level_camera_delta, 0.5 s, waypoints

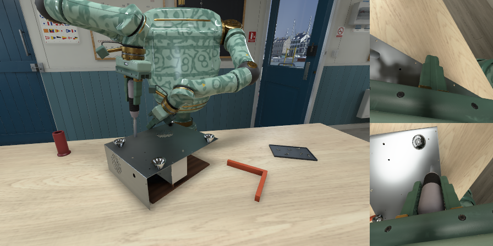R -166 119 539, -14 99 5, -77 -14 62, 31. L -140 248 635, -65 69 31, 43 0 90, 0. Base. Camera 364, 0 35 94, 100 1 0

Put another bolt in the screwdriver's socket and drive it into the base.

R502503497502500505489 L505507497500500498500 B500500500
